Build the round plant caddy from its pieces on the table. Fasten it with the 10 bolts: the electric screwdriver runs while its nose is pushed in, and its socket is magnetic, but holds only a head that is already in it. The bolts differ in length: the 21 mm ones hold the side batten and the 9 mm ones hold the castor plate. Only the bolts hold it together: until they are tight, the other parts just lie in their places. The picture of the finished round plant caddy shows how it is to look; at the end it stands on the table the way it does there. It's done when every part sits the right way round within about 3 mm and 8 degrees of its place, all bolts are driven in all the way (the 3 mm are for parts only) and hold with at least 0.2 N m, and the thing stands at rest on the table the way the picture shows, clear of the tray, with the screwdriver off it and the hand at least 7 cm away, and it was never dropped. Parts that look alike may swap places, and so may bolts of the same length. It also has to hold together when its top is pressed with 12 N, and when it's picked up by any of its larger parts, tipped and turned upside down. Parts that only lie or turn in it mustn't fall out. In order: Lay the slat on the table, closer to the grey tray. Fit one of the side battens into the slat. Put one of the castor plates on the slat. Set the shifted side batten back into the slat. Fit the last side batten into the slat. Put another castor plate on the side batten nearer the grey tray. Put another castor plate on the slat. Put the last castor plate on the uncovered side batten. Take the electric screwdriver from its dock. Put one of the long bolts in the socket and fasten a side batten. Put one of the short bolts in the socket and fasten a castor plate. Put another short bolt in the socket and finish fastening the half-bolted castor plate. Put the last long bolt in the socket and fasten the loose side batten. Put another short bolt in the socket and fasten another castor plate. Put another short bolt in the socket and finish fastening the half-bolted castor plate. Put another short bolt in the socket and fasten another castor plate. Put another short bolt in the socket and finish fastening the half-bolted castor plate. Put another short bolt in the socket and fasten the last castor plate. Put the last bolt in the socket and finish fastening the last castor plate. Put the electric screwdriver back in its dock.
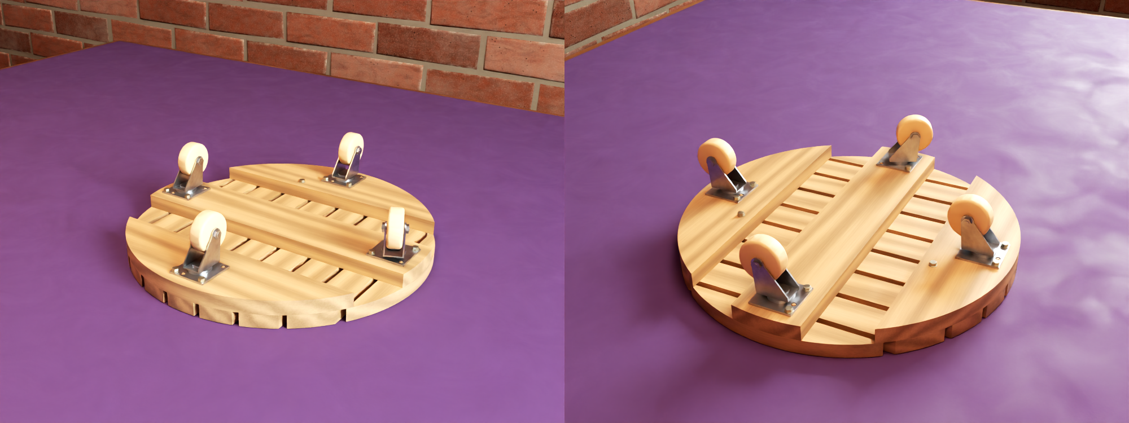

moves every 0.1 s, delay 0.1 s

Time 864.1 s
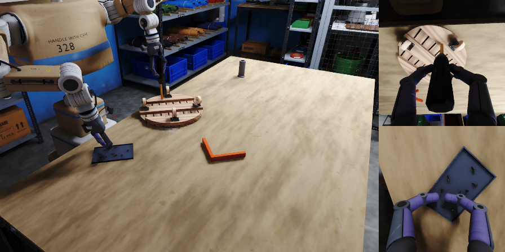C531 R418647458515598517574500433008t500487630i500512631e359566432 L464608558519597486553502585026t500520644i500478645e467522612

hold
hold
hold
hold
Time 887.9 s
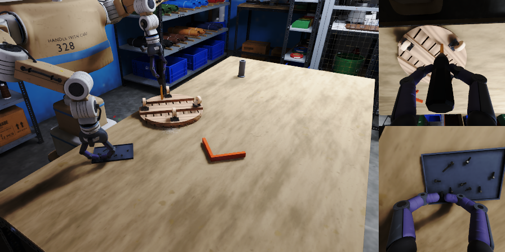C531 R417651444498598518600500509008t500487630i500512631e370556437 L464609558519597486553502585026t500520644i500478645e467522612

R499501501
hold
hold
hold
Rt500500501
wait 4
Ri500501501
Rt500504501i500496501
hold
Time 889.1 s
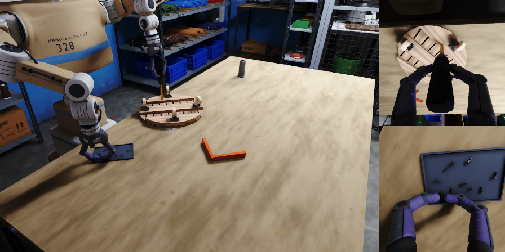C531 R417652444498598518600501509007t500488630i500512630e370557437 L464609558519597486553502585026t500520644i500478645e467522612

R499499501t500504500i500495500
R499498501t500504500i500495500
R499497500t500500499i500498499
R498495501t500508494i500486491
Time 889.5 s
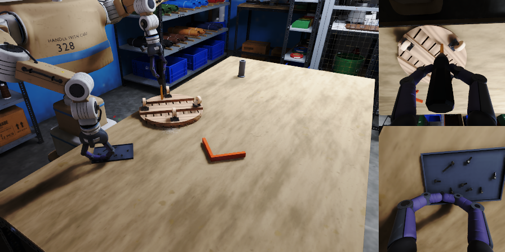C531 R417652444498598518600501509000t500493630i500507631e370557437 L464609558519597486553502585026t500520644i500478645e467522612

R498493501t500515488i500477481
R499492501t500518485i500473476
R499493501
Rt500518486i500472476
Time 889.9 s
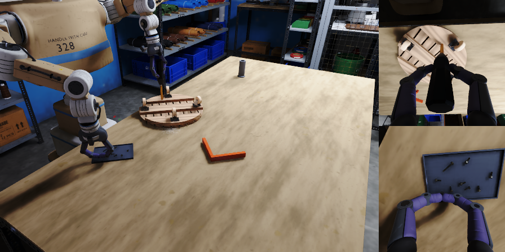C531 R417649443498598518600500509000t500493629i500506630e370556436 L464609558519597486553502585026t500520644i500478645e467522612

hold
Ri500473477
Rt500515488i500476480
Rt500513490i500479484
Rt500511492i500482487
Rt500508494i500486490
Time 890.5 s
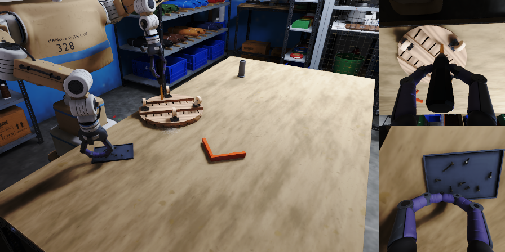C531 R417649443498598518600500509000t500494629i500506630e370555436 L464609558519597486553502585026t500520644i500478645e467522612

Rt500506496i500489493
Rt500503498i500493496
Rt500502499i500496498
hold
hold
Ri500496497
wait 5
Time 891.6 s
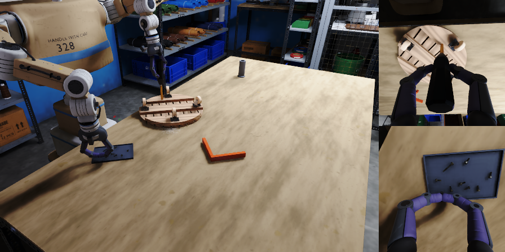C531 R417649443498598518600500509000t500494630i500505630e370555436 L464609558519597486553502585026t500520644i500478645e467522612

hold
hold
hold
hold
Rt500502499i500496498
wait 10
Ri500495497
hold
hold
hold
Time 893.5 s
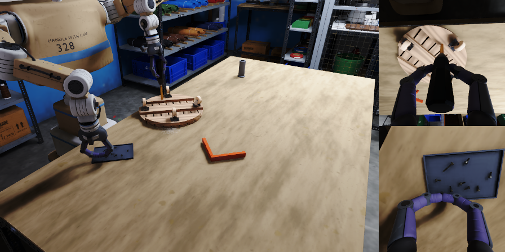C531 R417649443498598518600500509000t500494630i500505630e370555436 L464609558519597486553502585026t500520644i500478645e467522612

hold
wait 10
L499500501
L499498502e498498499
Re502497500 L499497502
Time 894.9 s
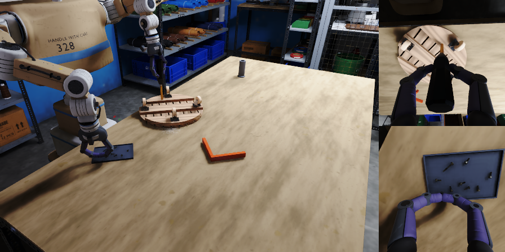C531 R417649443498598518600500509000t500494630i500505630e370555436 L464609558519597486553502585026t500520644i500478645e467522612

L499496501e496493499
L499496501
L499495500i500546471
L499493500
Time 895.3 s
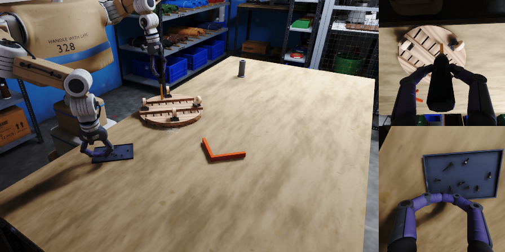C531 R417649443498598518600501509000t500494630i500505630e370554436 L464608558519597486553502585026t500521645i500478645e466520613

L500490500e496492500
L499489501
L499486501e494487501
L499485501
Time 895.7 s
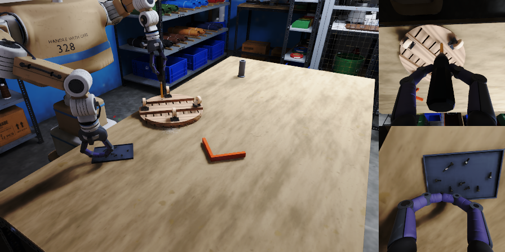C531 R417649443498598518600501509000t500494630i500505630e370554436 L464605558519597486553502585026t500521645i500478645e464517613

L499485500
L499488501
L499493501
hold
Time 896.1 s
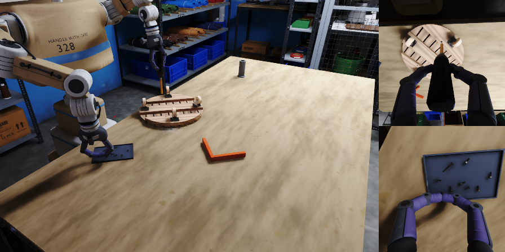C531 R417649443498598518600501509000t500494630i500505630e370554436 L464600558519597486553502585026t500521645i500478645e462513614

hold
hold
hold
hold
hold
hold
hold
hold
hold
hold
hold
hold
hold
hold
hold
hold
hold
hold
hold
hold
hold
hold
Li500545472
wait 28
R499498501 L498497499
R499496501500501500500 L498496497499500500500
R500494502502502499500 L497495492497501501500
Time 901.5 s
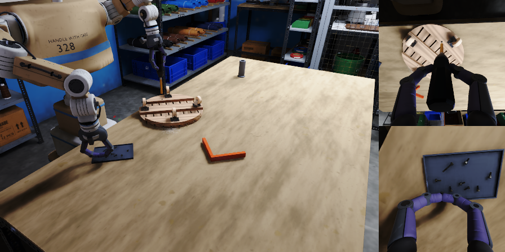C531 R417649444498598518600501509000t500494630i500505630e370554436 L464600558519597486553502585026t500521645i500478645e462512614

R502492503503504499500 L495494487495501503500
R503491505505506499500 L493494481492502504500
R504490507507507498500 L493494476489502505500e503506504
R505490508508509497500 L492494470487503506500
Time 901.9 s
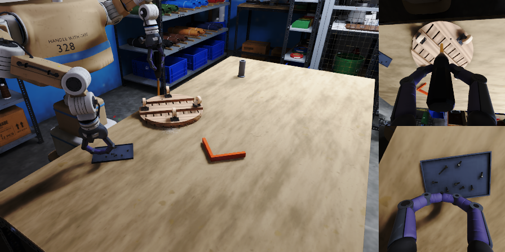C531 R418646445501597524600499502000t500494630i500505630e369553435 L462598550514596476554513583026t500521645i500478645e463513615

R506491510510511497500 L491495467485504507500
R508494511511513496500 L491497464484504508500
R508496511511513495500 L491499464484504508500
R507497510511512494500 L491503463483503508500
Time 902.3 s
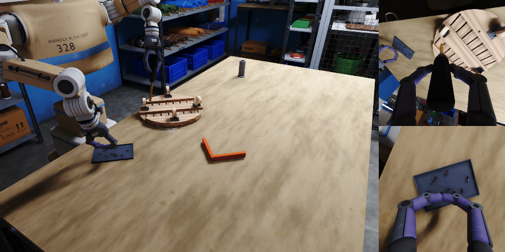C531 R422643450511592537599495484000t500494630i500505630e365555433 L458597534502590456556536575026t500521645i500478645e466519616

R506498509510511494500 L491506462483503507500e509527495
R504499508508509495500 L491509461484504507500
R503499506507508496500 L490511460484504508500
R502500505506506497500t500503498 L490513460483504508500
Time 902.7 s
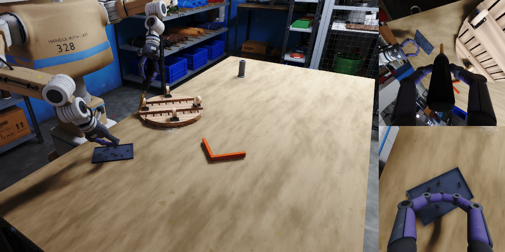C531 R426643454524585546594491468000t500494630i500505630e358560430 L454601517490576436554558561026t500521645i500478645e469530613

R502500505504504497500i500494497 L490514460483503507500
Rt500504498i500493496 L491515461485503507500t500469484e501536480
R499499502501501499500t500505497 L490515464487503506500
L491514468489502504500
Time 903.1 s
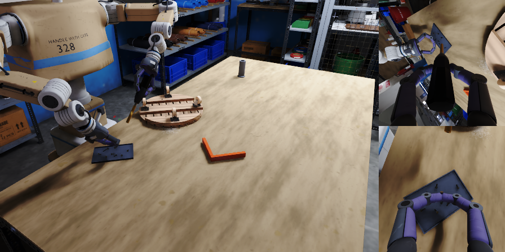C531 R427643456529582549592490462000t500494630i500505630e355563429 L450608498478558422549576543026t500521645i500478645e471546606

R499498501t500503498i500495497 L491513474492501503500
L491512480495501502500
L492509486
L494505491
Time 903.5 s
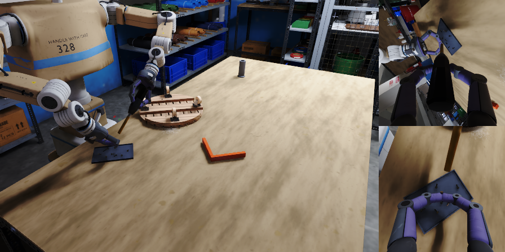C531 R427643455530582549592490462000t500494630i500505630e354564428 L447614487474550417547581534026t500521645i500478645e469557598

Rt500504498i500494496 L495502495
Ri500493496 L497501498
Rt500503498i500495497
hold
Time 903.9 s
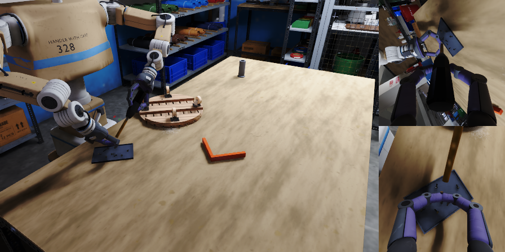C531 R427643455530582549592490462000t500494630i500505631e354564428 L446616484474550417547581534026t500521645i500478645e468560594

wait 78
L497499500
L495501497
L494502495500499501500
L495501494
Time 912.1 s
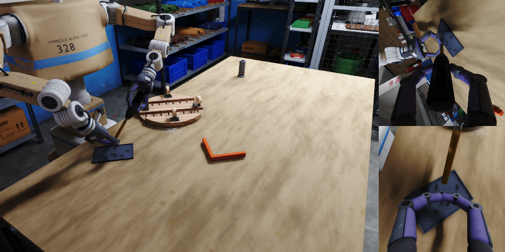C531 R427643455530582549592490462000t500494630i500505631e354564428 L445616483474550417547581534026t500521645i500478645e468560593

L497501496
R499497502 L498501498e498499493
L498500499
L498499499
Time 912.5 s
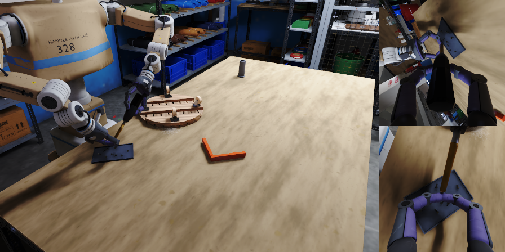C531 R427643456530582549592490462000t500494630i500505631e354564428 L443618481475550417546582535026t500521645i500478645e467561591

L498500499
hold
hold
L498498502
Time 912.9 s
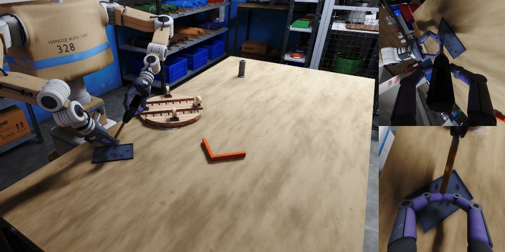C531 R427643455529582549592490462000t500494630i500505631e354564428 L443618480475549417546582535026t500521645i500478645e466561590

R500498502501502502500 L497498502
R499498503502506504500
R499498503503509505500 L498499501
R500497503503510505500
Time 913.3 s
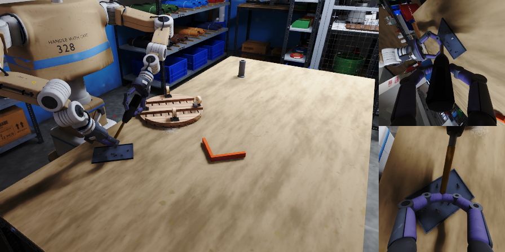C531 R426643455529582549591493458000t500494630i500505631e354564428 L442618480475549417546582535026t500521645i500478645e467561590

R500497503502507504500 L498499500502498503500
L498499500504494508500
L498499500502496505500
L498499500498503496500
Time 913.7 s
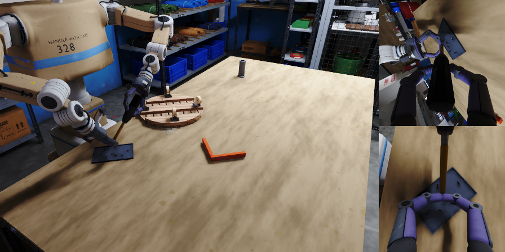C531 R426643456529582549586500449000t500494630i500505631e354565428 L442618480476551417540583539026t500521645i500478645e466561589

L499499500494508491500
L499499500493510489500
L498499501495507492500
L498499501497503496500
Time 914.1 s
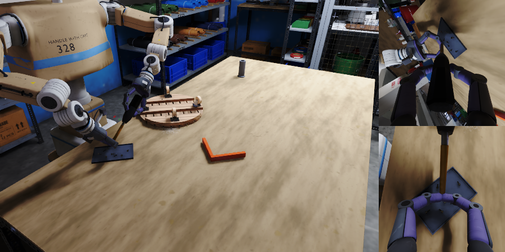C531 R426643456529582549586500449000t500494630i500505631e354565428 L443618480474548416552580530026t500521645i500478645e466561590

L498499501499501499500
hold
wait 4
Li500545473
hold
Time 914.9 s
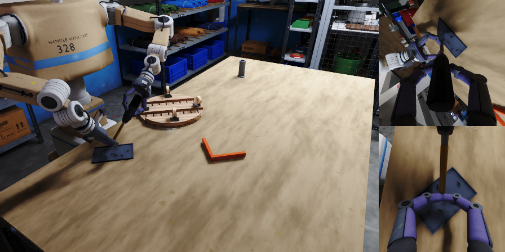C531 R426643456529582549586500449000t500494630i500505631e354565428 L442618480473547416555579527026t500521645i500478645e466561590

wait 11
L498499501
L499498502
L500497503
L501496504
L502495506
L503494507
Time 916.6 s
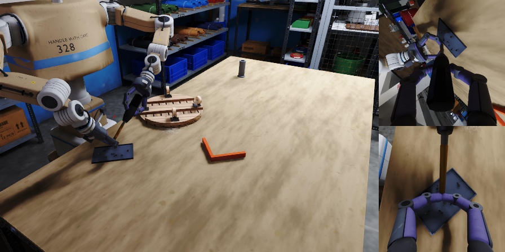C531 R426643456529582549586500449000t500494630i500505631e354565428 L443618481473548416555579527026t500521645i500479645e467561591

R499499501 L503493507500500501500
L503493507501499502500
L504494506502498503500
L503495505502497504500
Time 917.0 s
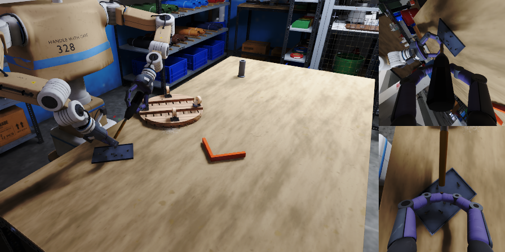C531 R426643456529582549586500449000t500494630i500505631e354565429 L444616483473548417553580529026t500521645i500479645e468560593

R499499502500498499500 L502496504502497504500
R499498502499497498500 L502497503502498503500
R500498501498496497500 L501497502502498503500
R500498501497494496500
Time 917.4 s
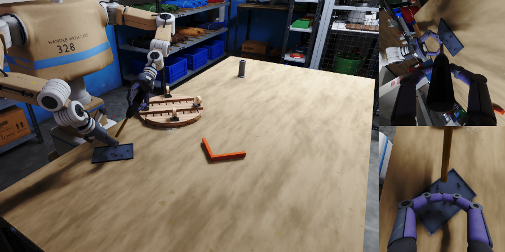C531 R426643456529582549588498452000t500494630i500505631e354565428 L446615484474549417548581533026t500521645i500479645e468559594

R500499501497493496500 L499498501500499501500
R500499501498494497500
R500498501499496498500
R500498502499497498500
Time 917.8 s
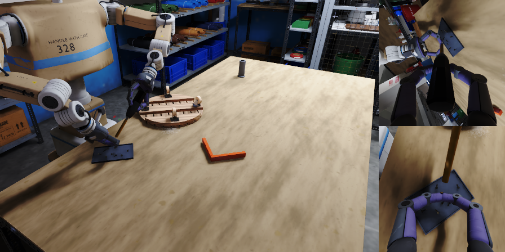C531 R427643456529582549591492460000t500494630i500505631e355564429 L446615484474549417546582534026t500521645i500479645e468559594

R499499502
hold
L500498502
hold
hold
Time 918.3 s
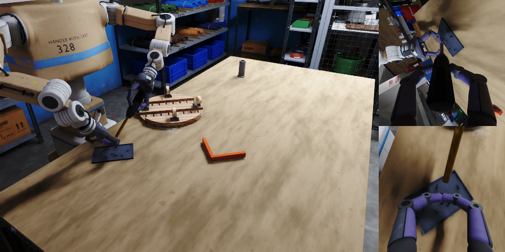C531 R427643456529582549592490462000t500494630i500505631e355564429 L446615484474549417546582534026t500521645i500479645e468559594

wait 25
L498500500
L495502497
L494503496
L495503495
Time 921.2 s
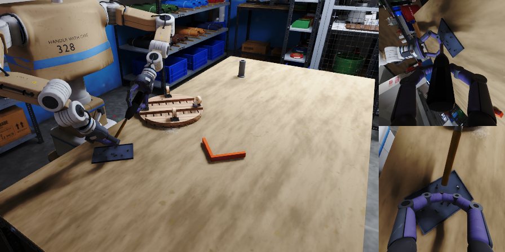C531 R427643456529582549592490462000t500494630i500505631e355564429 L445617483474549417546582534026t500521645i500479645e468560593

L496502496
R499497501 L498501498
L499500499
L498499499e498498494
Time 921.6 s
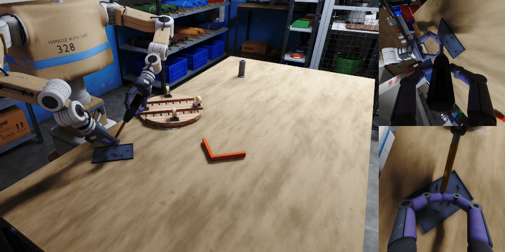C531 R427643456529582549592490462000t500494630i500505631e355564429 L444618481474549417546582534026t500521645i500479645e467562591

L498499499
Lt500468484
L499500501
L498499502
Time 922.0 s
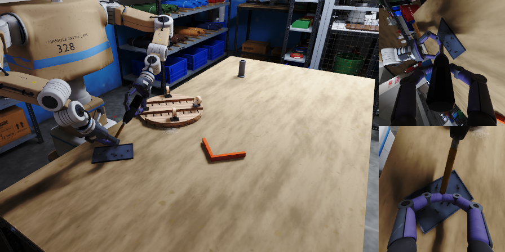C531 R427643456529582549592490462000t500494630i500505631e355564429 L443619480474549417546582534026t500521645i500478645e466561590

R500498502501503502500
R500498502502506504500 L498498502
R499498502503508505500 L498498502
R498498502503509505500
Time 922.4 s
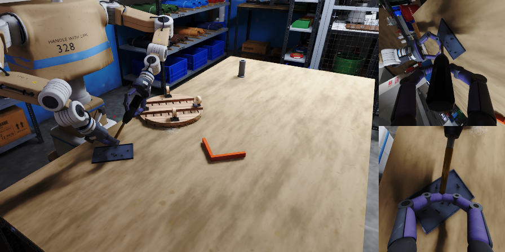C531 R427643456529582549590495457000t500494630i500505631e355564429 L443619480474549417546582534026t500521645i500478645e466561590

R499498502502507504500 L499498501502498503500
L499498500504495507500
R500498502500501500500 L499498500502497504500
L499499501497503496500
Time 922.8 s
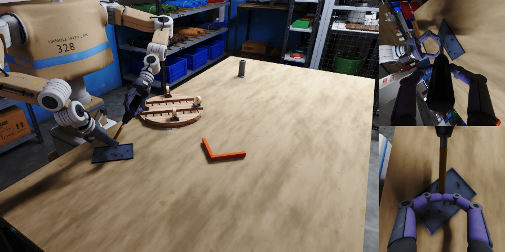C531 R426643456529582549586500449000t500494630i500505631e355565429 L443619480475551418539583539026t500521645i500478645e466562589

R499498502500500500500 L499499501494508490500
L500498501493509489500
L500498501495507492500
hold
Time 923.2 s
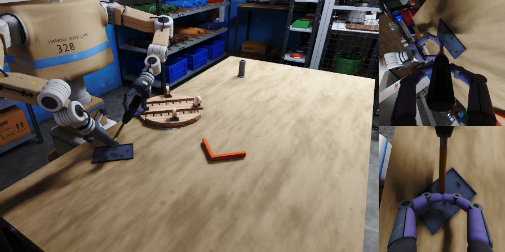C531 R426643456529582549586500449000t500494630i500505631e354565429 L443619480472548417554580528026t500521645i500478645e466562590

R500498502 L499498501499501499500
hold
hold
hold
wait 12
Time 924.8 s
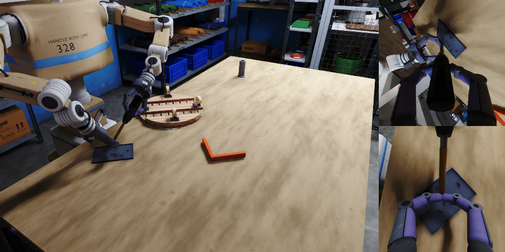C531 R426643456529582549586500449000t500494630i500505631e354565429 L443619480472547417556579526026t500521645i500478645e466562590

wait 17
Rt500501499i500498499
Rt500499500i500501500
Rt500497500i500503500 Lt500468483
Rt500497500i500504500
Ri500503500
Rt500498500i500502500
Rt500497500i500502500
Rt500497500i500502500
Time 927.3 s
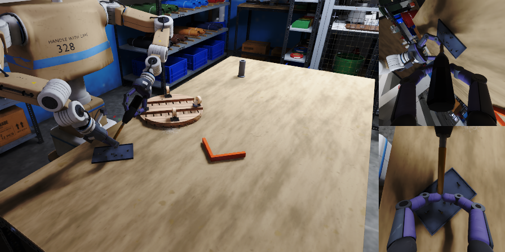C531 R426643456529582549586500449002t500490630i500508631e354565429 L443619480472547417556579526026t500521645i500478645e466562590

Rt500496500i500503500
hold
R499496501t500498500
R498495500
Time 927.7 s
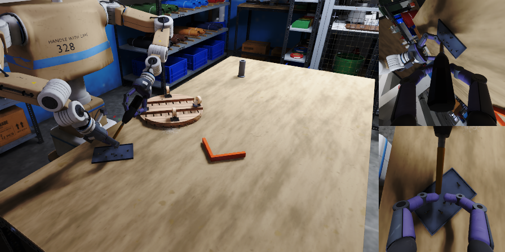C531 R426643456529582549586500449009t500486630i500511631e355565429 L443619480472547417555579526026t500521645i500478645e466562590

R498494500499499500500 L500497503
R497494499498496501500 L501495504
R496494498495492502500t500502500 L505491508
R496495499493487503500 L508488513
